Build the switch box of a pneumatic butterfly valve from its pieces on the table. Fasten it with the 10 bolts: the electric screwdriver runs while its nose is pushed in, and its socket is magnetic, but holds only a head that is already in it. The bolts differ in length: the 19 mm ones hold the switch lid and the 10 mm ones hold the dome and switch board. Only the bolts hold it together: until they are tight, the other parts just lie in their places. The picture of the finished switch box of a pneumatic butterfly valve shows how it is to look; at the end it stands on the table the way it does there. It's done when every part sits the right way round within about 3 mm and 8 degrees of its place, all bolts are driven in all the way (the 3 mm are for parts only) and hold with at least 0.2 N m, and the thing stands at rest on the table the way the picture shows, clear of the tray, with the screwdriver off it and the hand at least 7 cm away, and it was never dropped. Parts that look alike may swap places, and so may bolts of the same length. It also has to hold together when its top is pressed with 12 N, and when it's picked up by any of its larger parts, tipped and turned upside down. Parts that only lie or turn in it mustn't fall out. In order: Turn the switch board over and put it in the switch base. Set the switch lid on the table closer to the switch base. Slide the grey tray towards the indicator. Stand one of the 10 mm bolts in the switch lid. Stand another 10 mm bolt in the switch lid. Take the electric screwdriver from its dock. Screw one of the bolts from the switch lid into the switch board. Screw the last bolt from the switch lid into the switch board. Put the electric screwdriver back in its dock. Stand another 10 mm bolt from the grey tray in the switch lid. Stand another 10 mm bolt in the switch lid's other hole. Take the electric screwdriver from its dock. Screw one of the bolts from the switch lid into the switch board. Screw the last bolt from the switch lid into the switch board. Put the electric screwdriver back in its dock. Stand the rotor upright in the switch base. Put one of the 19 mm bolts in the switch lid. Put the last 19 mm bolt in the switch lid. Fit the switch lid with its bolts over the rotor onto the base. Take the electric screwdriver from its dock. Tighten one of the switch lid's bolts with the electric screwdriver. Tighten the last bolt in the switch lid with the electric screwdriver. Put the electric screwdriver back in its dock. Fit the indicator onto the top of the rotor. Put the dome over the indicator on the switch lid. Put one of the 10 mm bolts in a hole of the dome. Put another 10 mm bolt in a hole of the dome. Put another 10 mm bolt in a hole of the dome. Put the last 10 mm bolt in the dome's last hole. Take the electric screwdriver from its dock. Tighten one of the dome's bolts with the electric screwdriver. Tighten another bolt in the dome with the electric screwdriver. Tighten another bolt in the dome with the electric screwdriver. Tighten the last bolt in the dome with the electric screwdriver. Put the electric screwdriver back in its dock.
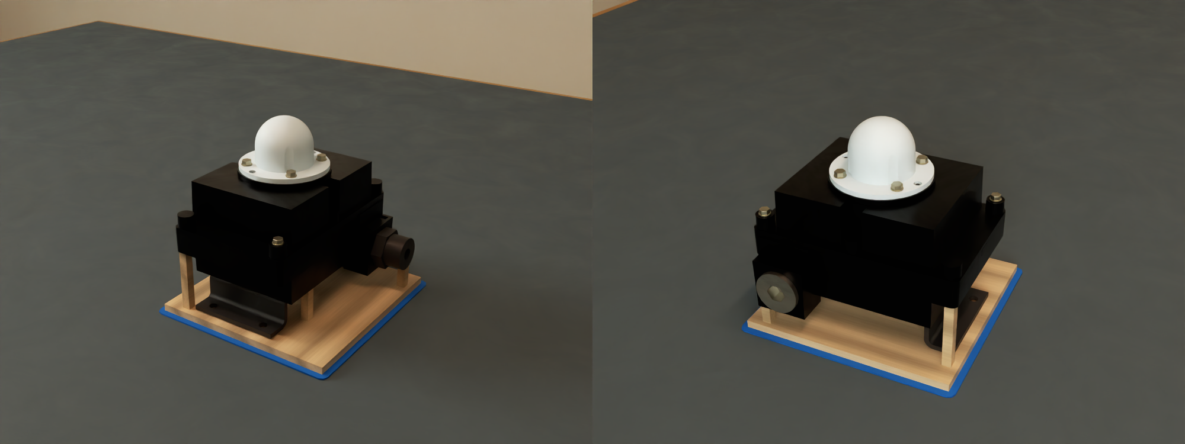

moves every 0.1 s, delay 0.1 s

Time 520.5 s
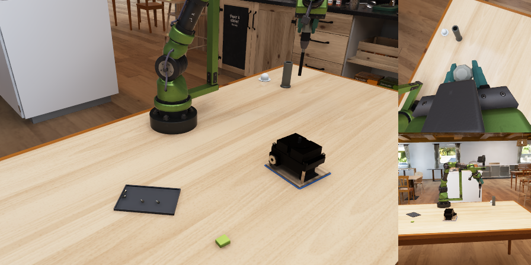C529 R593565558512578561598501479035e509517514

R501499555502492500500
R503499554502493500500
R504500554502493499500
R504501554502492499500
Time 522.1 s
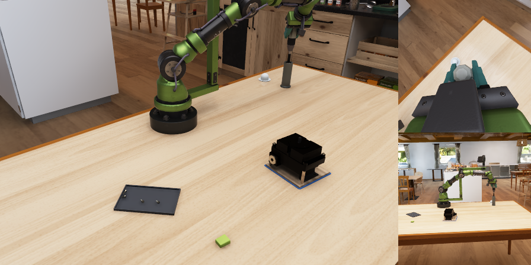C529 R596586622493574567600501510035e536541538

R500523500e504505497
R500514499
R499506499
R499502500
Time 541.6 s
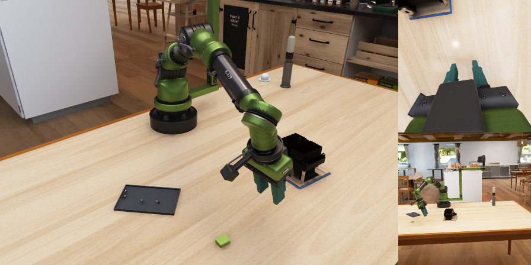C529 R540625399521595523563504423036e499551456

R458516470498507499500
R458516472498506500500
R462514475498506500500
R469513481498505500500e482517491
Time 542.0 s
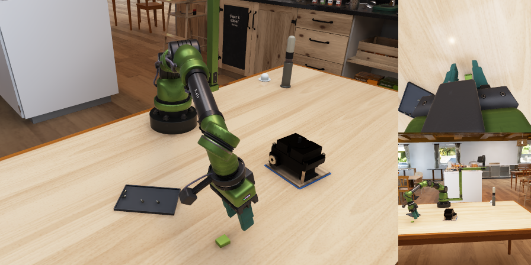C529 R522631386524595518555502417036e492559450

R477511486499504499500
R486508492
R494506496
hold
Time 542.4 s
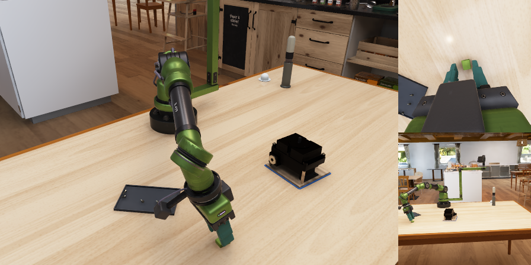C529 R513636381526595516552501414036e485566447

hold
hold
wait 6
R500501500
R501504500
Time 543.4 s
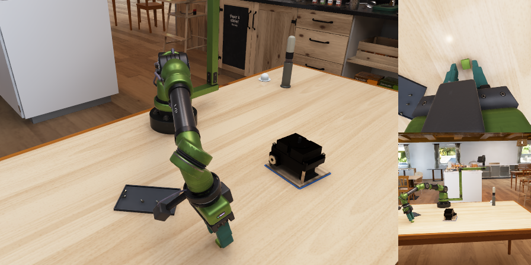C529 R513636381526595516552500414036e485566446

R501506500500499500500
R501507500
R500506499
R500505499
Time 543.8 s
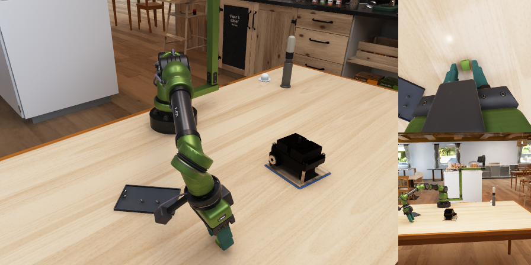C529 R514638381526595516552500415036e486568446

hold
R500501500
R500501500500500500497
hold
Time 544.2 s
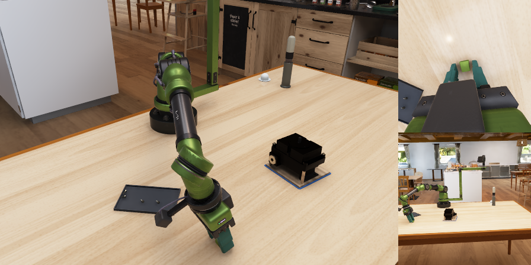C529 R514640380526595516552501415036e486569446

hold
hold
R500500500499500500497
hold
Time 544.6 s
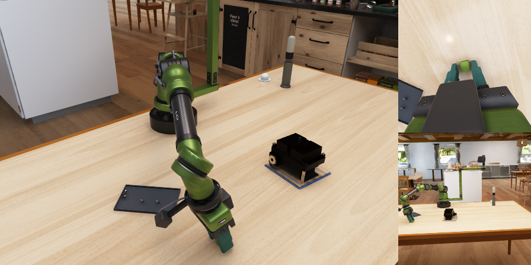C529 R514640380526595516552501415033e486569446

R500500500500500500497
hold
R500500500500500500497
hold
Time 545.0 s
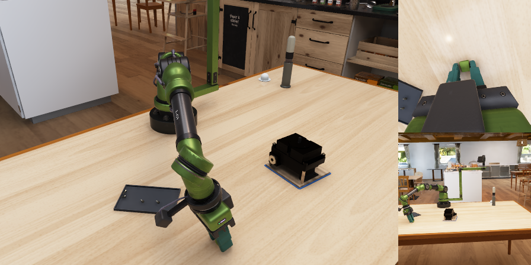C529 R514640380526595516552500415027e486568446

R500500500500500500497
hold
R500500500500500500497
hold
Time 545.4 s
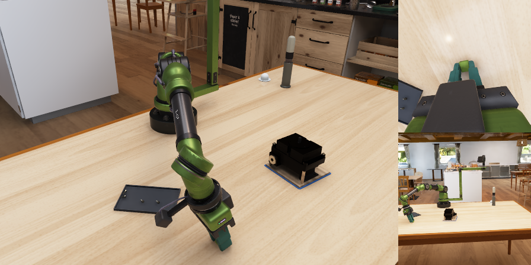C529 R514640380526595516552500415022e486568446

R500500500500500500497
R500500500500500500497
hold
R500500500500500500497
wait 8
R500498500
R500495500
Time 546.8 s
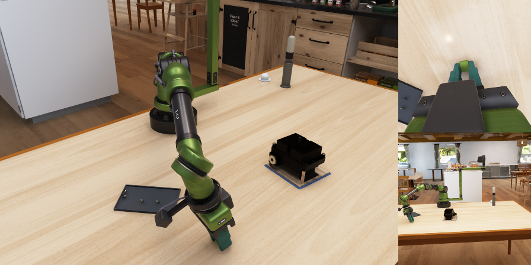C529 R514640380526595516552500415021e486568446

R502490500500500501500
R504485501499500502500
R510482505497499505500
R515480511495499508500
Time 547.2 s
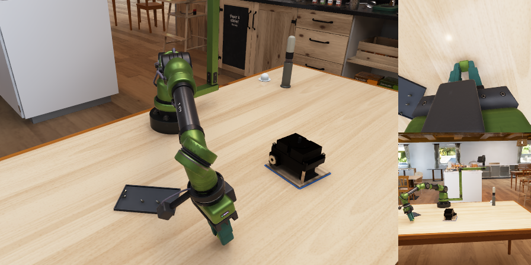C529 R515635381523596515552500415021e487566447

R522482515493500511500e530461522
R527485518491500513500e543465529
R531488520491500515500
R531489522490500516500e549480536
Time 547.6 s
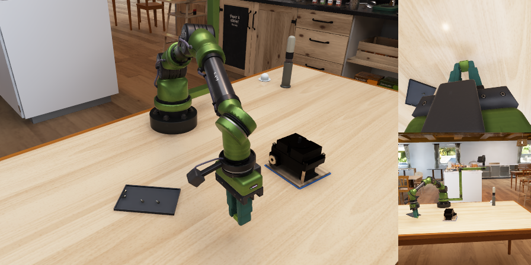C529 R525628388507600503553499415021e499551456

R530489523490499516500e550487539
R529487524490499516500e548493541
R527488525490500516500e544499541
R526489525490500516500e541504541
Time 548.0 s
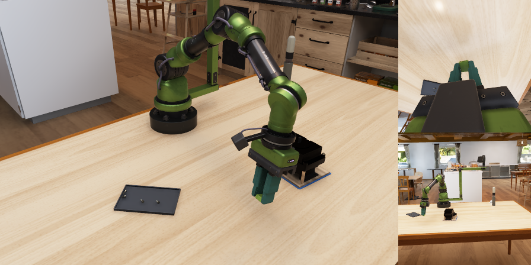C529 R537623398483598488554499416021e520544472

R525491526490499516500e539510541
R525491528490499516500e537516541
R524490529490500516500e533520541
R523489530491500516500
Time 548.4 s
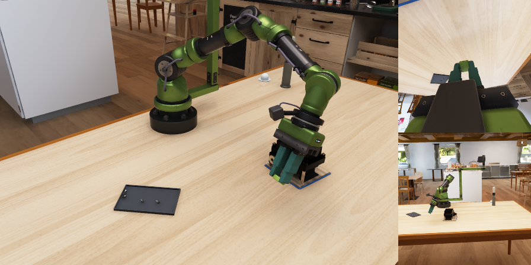C529 R548618409461588473555498416021e536548491

R522489530491500517500e524523536
R520489530490500517500
R519492530490500516500
R517493530490500516500
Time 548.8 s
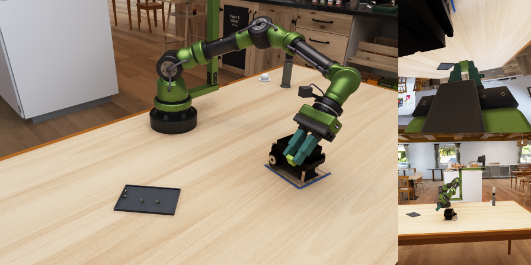C529 R557613422442571461555499417021e547557507

R515493531491500517500e512525525
R515492531491500516500
R514492531491500516500e508527521
R512493531491500516500
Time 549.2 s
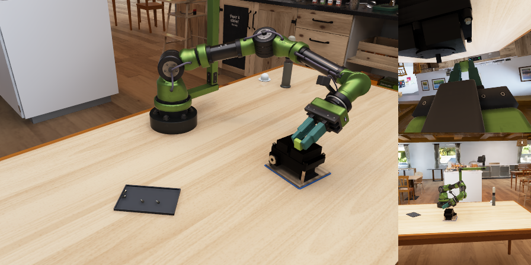C529 R564610436428549451556499417021e551567517

R510496528492500514500
R508500523493500511500
R505503515495500508500
R503504508497500505500
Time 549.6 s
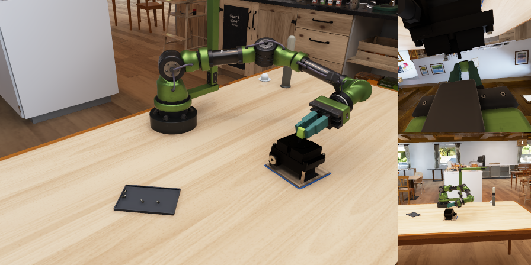C529 R568609447421529446556500417021e553577524

R501504504
hold
R500501500
R500501500
hold
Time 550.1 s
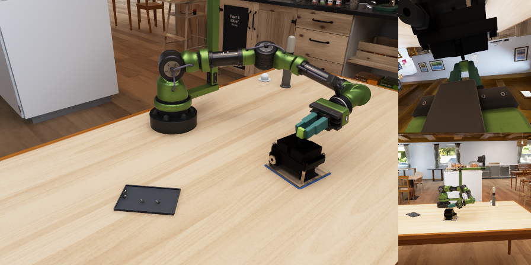C529 R568610449420526446556500417021e553580525

hold
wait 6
R500501499
hold
R500502500
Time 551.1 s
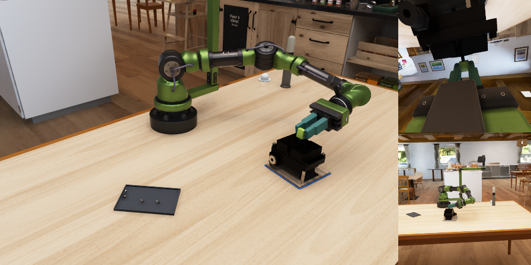C529 R568610448420526446556500417021e553580525

R500503501
R500503500
R499502500
R499502500
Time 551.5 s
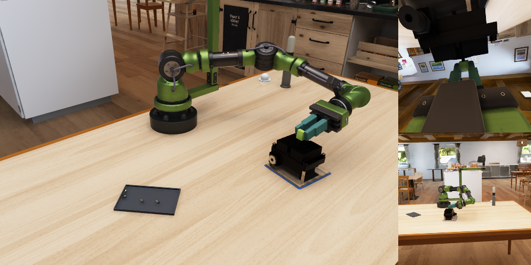C529 R568611448420526446556500417021e553580525

hold
hold
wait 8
R500501500500499500500
R500502499
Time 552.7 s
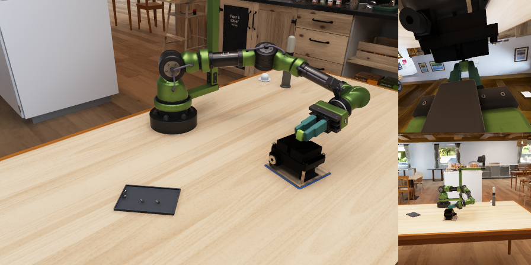C529 R568612448420526446556500417021e553580525

R500504500
R499505500
R499505500
R500503500
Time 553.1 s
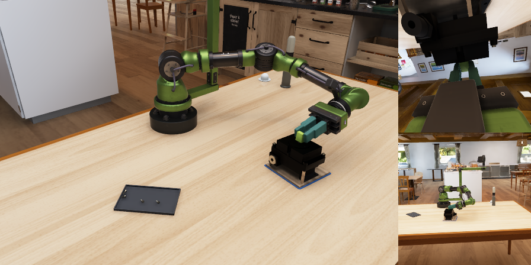C529 R568613448420526445557500418021e554581526

R500503500
hold
hold
hold
